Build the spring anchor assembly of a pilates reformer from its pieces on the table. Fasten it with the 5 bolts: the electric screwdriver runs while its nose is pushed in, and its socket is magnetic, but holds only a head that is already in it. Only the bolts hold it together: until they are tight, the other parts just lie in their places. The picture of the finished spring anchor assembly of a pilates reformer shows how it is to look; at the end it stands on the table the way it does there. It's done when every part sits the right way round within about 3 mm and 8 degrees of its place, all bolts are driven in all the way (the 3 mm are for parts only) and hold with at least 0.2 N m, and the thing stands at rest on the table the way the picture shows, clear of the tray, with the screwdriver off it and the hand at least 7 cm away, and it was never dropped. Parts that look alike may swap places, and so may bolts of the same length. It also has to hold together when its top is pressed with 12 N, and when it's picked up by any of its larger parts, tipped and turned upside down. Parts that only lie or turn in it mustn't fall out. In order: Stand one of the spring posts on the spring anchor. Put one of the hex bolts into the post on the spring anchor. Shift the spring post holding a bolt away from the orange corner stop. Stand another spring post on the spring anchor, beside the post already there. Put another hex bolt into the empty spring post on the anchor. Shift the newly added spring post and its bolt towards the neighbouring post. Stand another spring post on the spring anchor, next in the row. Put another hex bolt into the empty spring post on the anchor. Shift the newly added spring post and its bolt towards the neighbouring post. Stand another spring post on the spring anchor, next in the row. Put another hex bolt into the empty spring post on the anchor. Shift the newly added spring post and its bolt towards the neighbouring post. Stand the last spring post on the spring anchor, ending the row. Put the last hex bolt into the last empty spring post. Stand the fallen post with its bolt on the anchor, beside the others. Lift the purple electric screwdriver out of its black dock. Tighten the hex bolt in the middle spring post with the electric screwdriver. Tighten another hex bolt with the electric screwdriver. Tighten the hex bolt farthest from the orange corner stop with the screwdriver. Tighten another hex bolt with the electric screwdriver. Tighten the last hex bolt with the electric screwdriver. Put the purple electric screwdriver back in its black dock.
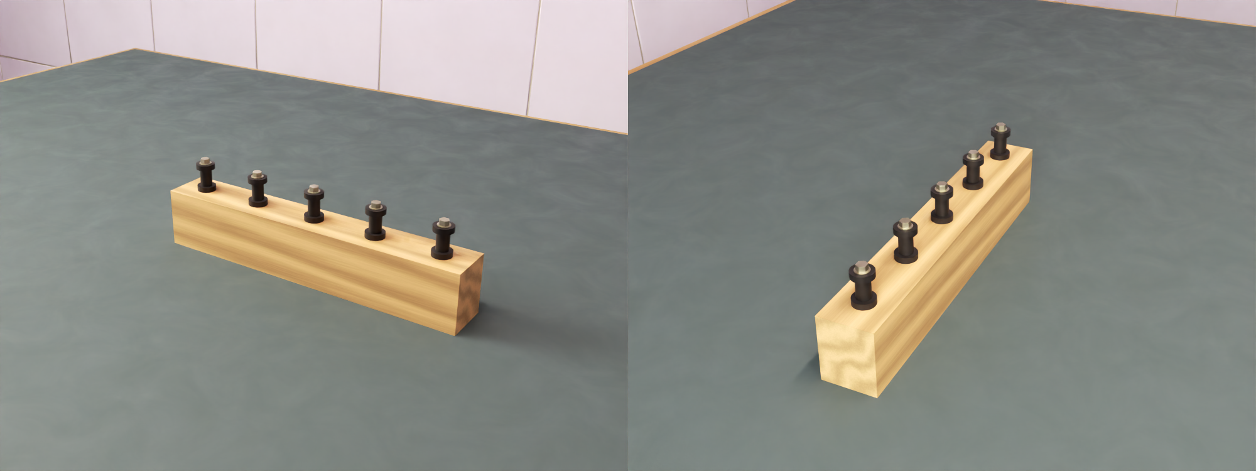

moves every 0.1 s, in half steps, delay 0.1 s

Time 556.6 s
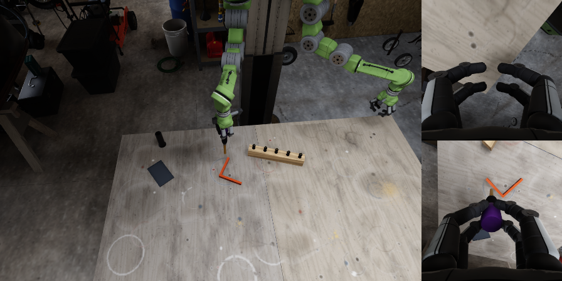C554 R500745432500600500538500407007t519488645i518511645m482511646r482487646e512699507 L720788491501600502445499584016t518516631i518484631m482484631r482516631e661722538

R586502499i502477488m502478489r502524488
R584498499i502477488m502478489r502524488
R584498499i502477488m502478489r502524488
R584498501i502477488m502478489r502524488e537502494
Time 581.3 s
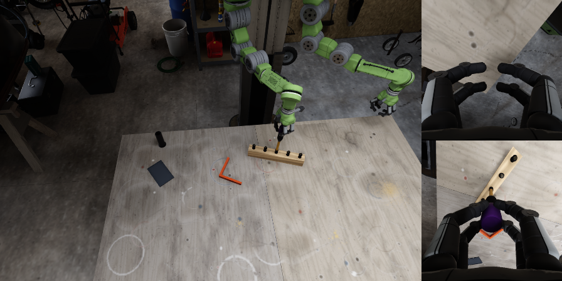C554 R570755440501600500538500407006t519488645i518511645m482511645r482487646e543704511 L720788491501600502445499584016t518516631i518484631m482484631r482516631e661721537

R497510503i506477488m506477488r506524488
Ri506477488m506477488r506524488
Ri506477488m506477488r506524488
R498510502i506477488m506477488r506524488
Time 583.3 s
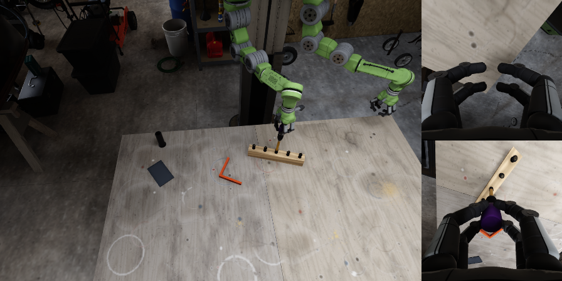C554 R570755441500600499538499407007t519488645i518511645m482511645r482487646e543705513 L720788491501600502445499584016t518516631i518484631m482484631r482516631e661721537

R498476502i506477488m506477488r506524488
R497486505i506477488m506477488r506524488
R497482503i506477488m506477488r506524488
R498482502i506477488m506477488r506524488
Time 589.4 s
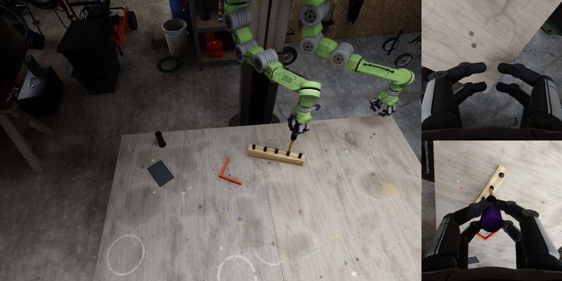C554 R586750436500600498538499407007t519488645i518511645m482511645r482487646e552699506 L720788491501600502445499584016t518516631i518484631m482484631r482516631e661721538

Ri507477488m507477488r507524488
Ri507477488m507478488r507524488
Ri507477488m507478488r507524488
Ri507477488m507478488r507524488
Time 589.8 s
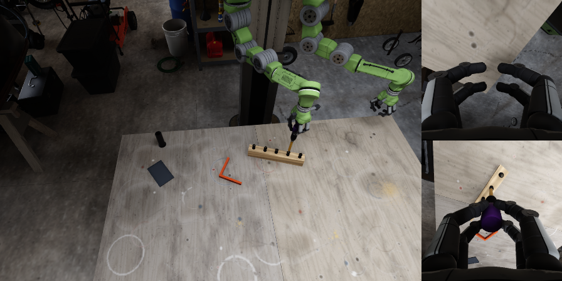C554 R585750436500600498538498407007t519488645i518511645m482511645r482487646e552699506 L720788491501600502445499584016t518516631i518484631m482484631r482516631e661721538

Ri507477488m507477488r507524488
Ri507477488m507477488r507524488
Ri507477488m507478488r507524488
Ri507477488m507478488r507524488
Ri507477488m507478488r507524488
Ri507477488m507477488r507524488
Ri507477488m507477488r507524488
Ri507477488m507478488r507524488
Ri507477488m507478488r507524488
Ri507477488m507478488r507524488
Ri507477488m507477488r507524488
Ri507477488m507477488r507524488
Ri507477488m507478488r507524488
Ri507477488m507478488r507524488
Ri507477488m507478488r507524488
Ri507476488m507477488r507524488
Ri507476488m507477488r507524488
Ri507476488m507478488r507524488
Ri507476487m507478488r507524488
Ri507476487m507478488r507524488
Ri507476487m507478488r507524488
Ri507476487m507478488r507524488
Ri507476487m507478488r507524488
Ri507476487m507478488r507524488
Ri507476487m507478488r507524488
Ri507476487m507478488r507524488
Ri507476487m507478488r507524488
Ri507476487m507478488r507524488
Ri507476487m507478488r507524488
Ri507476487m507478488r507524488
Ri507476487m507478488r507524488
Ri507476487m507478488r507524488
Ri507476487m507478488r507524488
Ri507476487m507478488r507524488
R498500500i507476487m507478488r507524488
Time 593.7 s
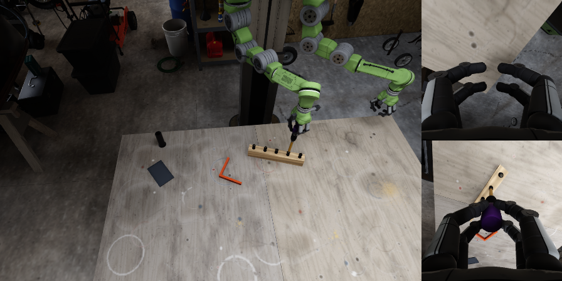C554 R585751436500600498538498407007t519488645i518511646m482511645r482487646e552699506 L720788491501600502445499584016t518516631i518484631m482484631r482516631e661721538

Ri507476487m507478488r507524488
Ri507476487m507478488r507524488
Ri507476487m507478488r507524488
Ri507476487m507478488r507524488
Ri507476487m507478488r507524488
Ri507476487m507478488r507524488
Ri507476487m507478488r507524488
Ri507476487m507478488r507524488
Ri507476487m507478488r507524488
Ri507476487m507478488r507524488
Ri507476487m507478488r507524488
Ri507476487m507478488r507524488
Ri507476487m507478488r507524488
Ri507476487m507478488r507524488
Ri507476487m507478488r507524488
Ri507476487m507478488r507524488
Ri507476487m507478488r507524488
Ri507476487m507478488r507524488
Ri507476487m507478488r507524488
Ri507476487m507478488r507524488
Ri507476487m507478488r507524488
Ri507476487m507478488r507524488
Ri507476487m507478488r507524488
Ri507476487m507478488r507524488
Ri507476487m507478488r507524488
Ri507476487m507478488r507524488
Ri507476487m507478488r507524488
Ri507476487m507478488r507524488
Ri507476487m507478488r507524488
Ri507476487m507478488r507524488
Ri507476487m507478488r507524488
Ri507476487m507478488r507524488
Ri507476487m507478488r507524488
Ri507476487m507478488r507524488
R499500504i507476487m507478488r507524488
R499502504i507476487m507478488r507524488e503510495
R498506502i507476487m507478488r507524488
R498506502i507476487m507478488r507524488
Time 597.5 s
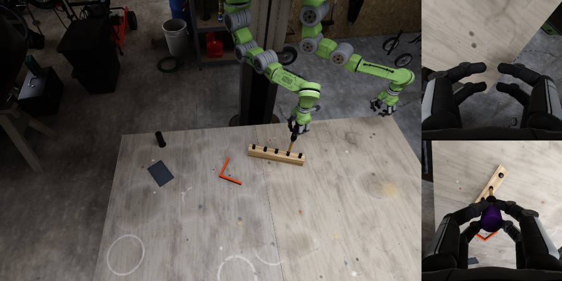C554 R586752436500600498538498407007t519488645i518511646m482511645r482487646e553700506 L720788491501600502445499584016t518516631i518484631m482484631r482516631e661721538

R498506502i507476487m507478488r507524488
R497508503i507476487m507478488r507524488
R497510505i507476487m507478488r507524488
Ri507476487m507478488r507524488
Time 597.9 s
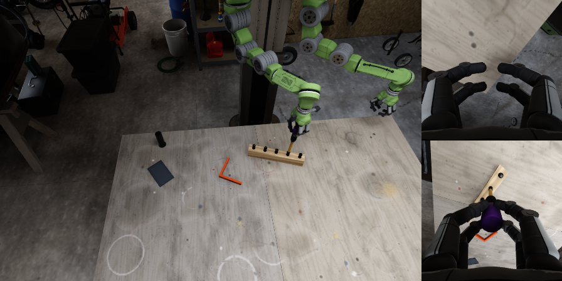C554 R586753436500600498538498407006t519488645i518511646m482511645r482487646e553702505 L720788491501600502445499584016t518516631i518484631m482484631r482516631e661722538

Ri507476487m507478488r507524488
Ri507476487m507478488r507524488
Ri507476487m507478488r507524488
Ri507476487m507478488r507524488
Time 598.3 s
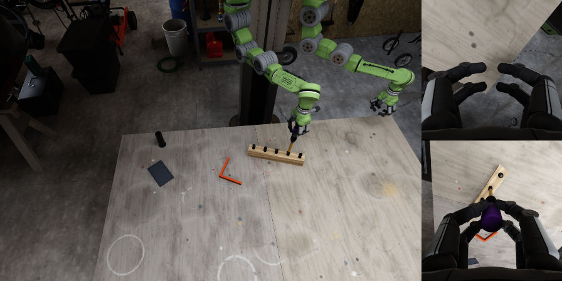C554 R586753436500600498538498407007t519488645i518511646m482511645r482487646e553702505 L720788491501600502445499584016t518516631i518484631m482484631r482516631e661722537

Ri507476487m507478488r507524488
Ri507476487m507478488r507524488
Ri507476487m507478488r507524488
Ri507476487m507478488r507524488
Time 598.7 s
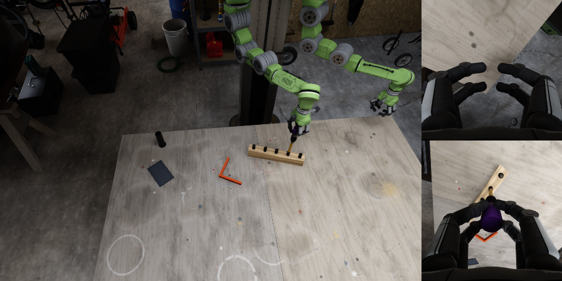C554 R586753436500600498538498407006t519488645i518511645m482511645r482487646e553702505 L720788491501600502445499584016t518516631i518484631m482484631r482516631e661722538

Ri507476487m507478488r507524488
R497502505i507476487m507478488r507524488
R497504505i507476487m507478489r507524488
Ri507476487m507478489r507524488
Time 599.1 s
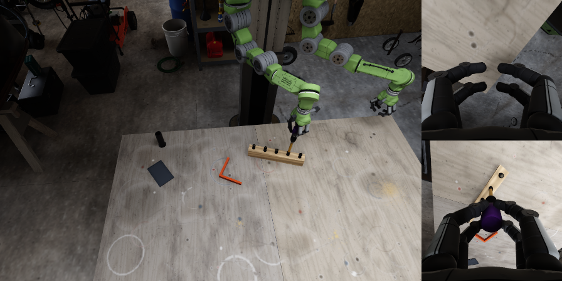C554 R586753436500600498538498407006t519488645i518511645m482511645r482487646e553702506 L720788491501600502445499584016t518516631i518484631m482484631r482516631e661722538

R497508503i507476487m507478489r507524488
R497510503i507476487m507478488r507524488
R495508503i507476487m507478488r507524488
Ri507476487m507478488r507524488
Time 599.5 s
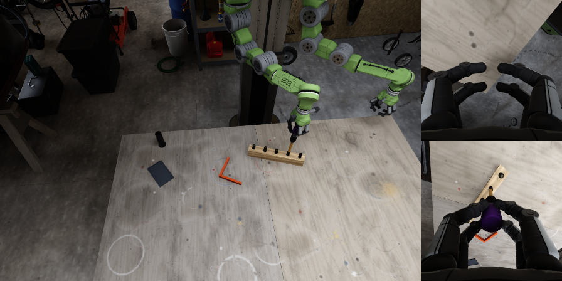C554 R586754436500600498538498407006t519488645i518511645m482511645r482487646e553703506 L720788491501600502445499584016t518516631i518484631m482484631r482516631e661722538

R497508503i507476487m507478489r507524488
Ri507476487m507478489r507524488
Ri507476487m507478489r507524488
R497506505i507476487m507478488r507524488
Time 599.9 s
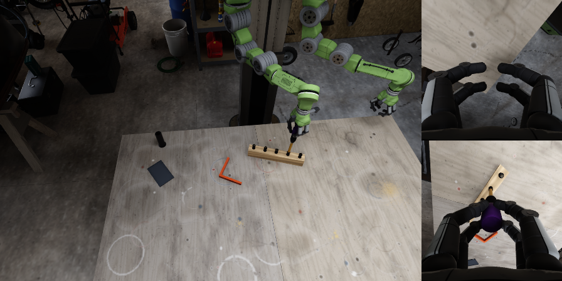C554 R586754436500600498538498407006t519488645i518511645m482511645r482487646e552703506 L720788491501600502445499584016t518516631i518484631m482484631r482516631e661722537

R497508505i507476487m507478488r507524488
Ri507476487m507478489r507524488
R495508505i507476487m507478489r507524488
R495508505i507476487m507478489r507524488
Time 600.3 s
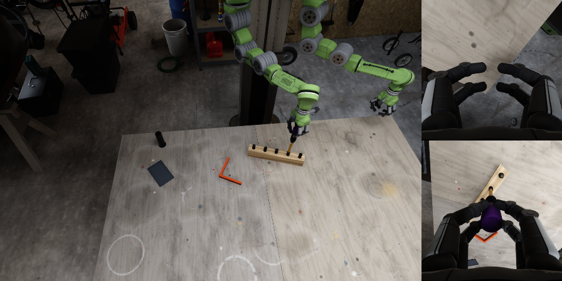C554 R586755436500600498538498407006t519488645i518511645m482511645r482487646e552703506 L720788491501600502445499584016t518516631i518484631m482484631r482516631e661722537

Ri507476487m507478489r507524488
R497508503i507476487m507478489r507524488
R498508502i507476487m507478489r507524488
Ri507476487m507478489r507524488
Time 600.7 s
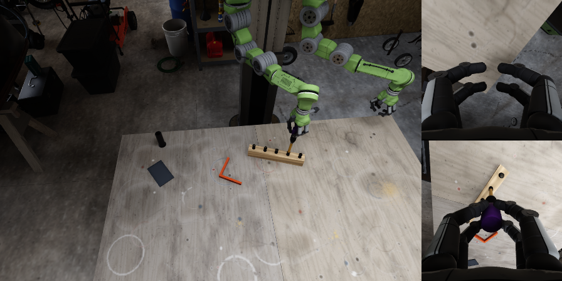C554 R585755436500600498538498407006t519488645i518511645m482511645r482487646e552703506 L720788491501600502445499584016t518516631i518484631m482484631r482516631e661722537

R497508505i507476487m507478489r507524488
R497508503i507476487m507478489r507524488
R497508503i507476487m507478489r507524488
R497508503i507476487m507478489r507524488
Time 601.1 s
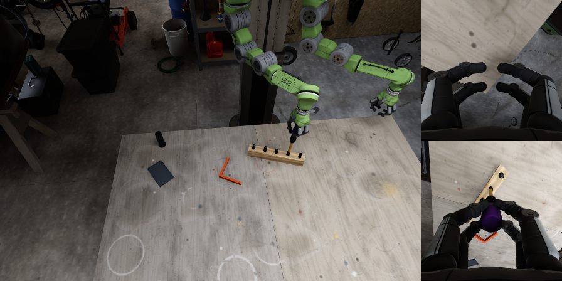C554 R586755436500600498538498407006t519488645i518511645m482511645r482487646e552703506 L720788491501600502445499584016t518516631i518484631m482484631r482516631e661722537

Ri507476487m507478489r507524488
R497508505i507476487m507478489r507524488
R497508505i507476487m507478489r507524488
Ri507476487m507478489r507524488
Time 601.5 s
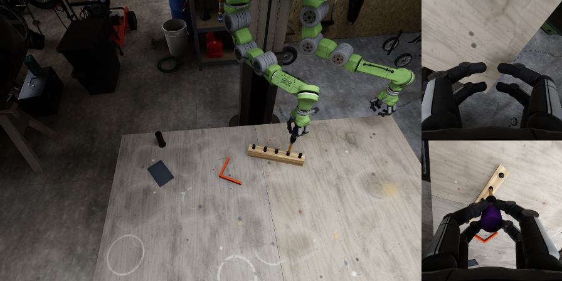C554 R586755436500600498538498407006t519488645i518511645m482511645r482487646e552703506 L720788491501600502445499584016t518516631i518484631m482484631r482516631e661722537

R497508503i507476487m507478489r507524488
Ri507476487m507478489r507524488
Ri507476487m507478489r507524488
Ri507476487m507478489r507524488
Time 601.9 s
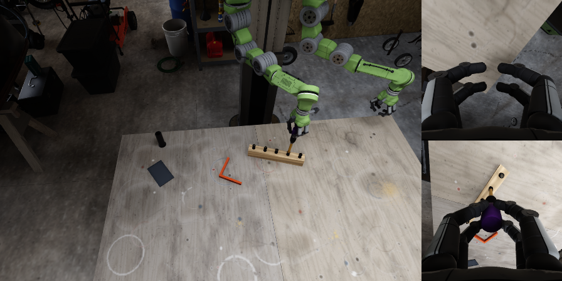C554 R585756436500600498538498407006t519488645i518511645m482511645r482487646e552704506 L720788491501600502445499584016t518516631i518484631m482484631r482516631e661722537

Ri507476487m507478489r507524488
Ri507476487m507478489r507524488
Ri507476487m507478489r507524488
Ri507476487m507478489r507524488
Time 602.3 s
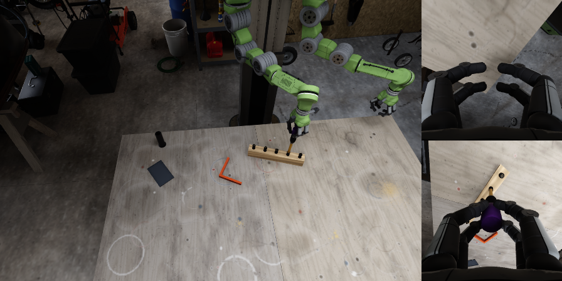C554 R585756436500600498538498407006t519488645i518511645m482511645r482487646e552704506 L720788491501600502445499584016t518516631i518484631m482484631r482516631e661722537

Ri507476487m507478489r507524488
Ri507476487m507478489r507524488
R489502507499500496500i507476487m507478489r507524488
R483498508498500492500i507476487m507478489r507524488
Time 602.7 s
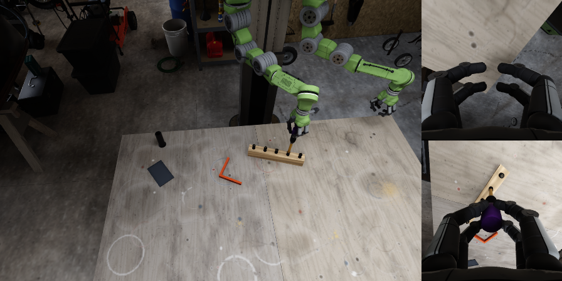C554 R585755436500600498538498407007t519488645i518511645m482511645r482487646e552704506 L720788491501600502445499584016t518516631i518484631m482484631r482516631e661722537

R485498507498500492500i507476487m507478489r507524488
R491498504i507476487m507478489r507524488
R497484503i507476487m507478489r507524488
R498468500i507476487m507478489r507524488
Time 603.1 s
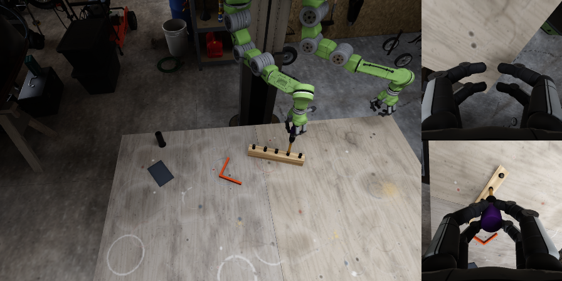C554 R583755437504600497538495408007t519488645i518511645m482511645r482487646e550706508 L720788491501600502445499584016t518516631i518484631m482484631r482516631e661722538

R500466500i507476486m507478488r507524487
R498480502i507476486m507478488r507524487
R497486505i507476487m507478489r507524488
R497478505i507476487m507478489r507524488
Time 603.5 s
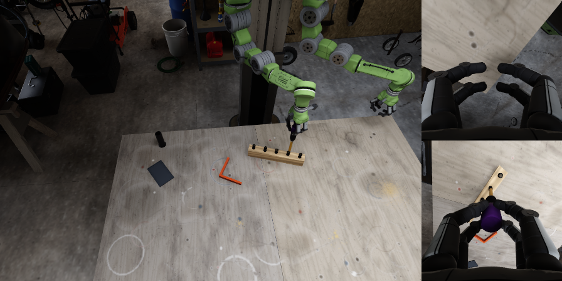C554 R584751437504600497538495408007t519488645i518511645m482511645r482487646e550703507 L720788491501600502445499584016t518516631i518484631m482484631r482516631e661722538

R497482505i507476487m507478489r507524488
Ri507476486m507478488r507524487
Ri507476486m507478488r507524487
Ri507476486m507478488r507524487
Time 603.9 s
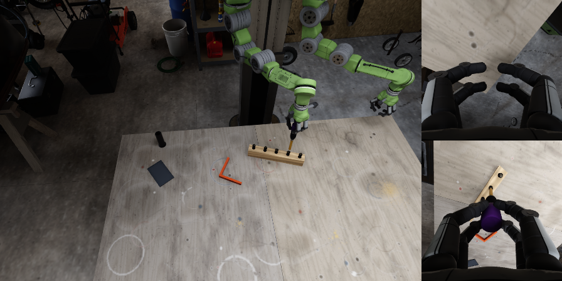C554 R584748437504600497538495408007t519488645i518511645m482511645r482487646e550701507 L720788491501600502445499584016t518516631i518484631m482484631r482516631e661722538

Ri507476487m507478489r507524488
R497496503i507476487m507478489r507524488
Ri507476486m507478488r507524487
Ri507476486m507478488r507524487
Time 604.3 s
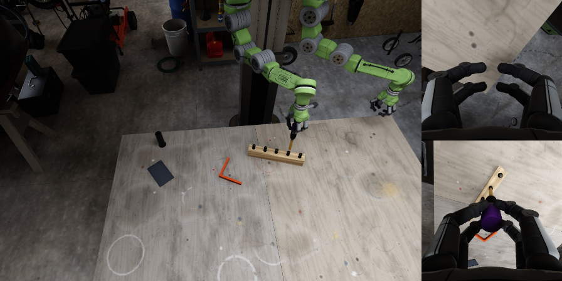C554 R584748437504600497538495408007t519488645i518511645m482511645r482487646e550701507 L720788491501600502445499584016t518516631i518484631m482484631r482516631e661722538

Ri507476486m507478488r507524487
Ri507476487m507478489r507524488
Ri507476487m507478489r507524488
Ri507476486m507478488r507524487
